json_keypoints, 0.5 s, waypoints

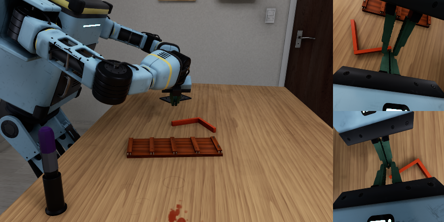R 483 24 102, -9 56 -83, 99 16 1, 15. L 479 42 85, 11 -63 -77, -99 -17 0, 2. Base. Camera 581 -1079 431, -11 94 -32, 99 12 1
{"right": {"points": [493.5, -43.2, 201.4, 465.9, 20.9, 102.2, 500.4, 26.6, 102.5]}, "left": {"points": [466.5, 118.0, 177.4, 468.9, 40.2, 85.3, 490.1, 43.8, 85.4]}, "base": [0.0, 0.0, 0.000]}

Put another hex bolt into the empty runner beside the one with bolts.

{"right": {"points": [493.2, -42.1, 202.1, 473.0, 22.4, 102.4, 492.7, 25.7, 102.5]}, "left": {"points": [466.4, 118.1, 177.3, 469.5, 40.5, 85.3, 489.3, 43.8, 85.3]}}
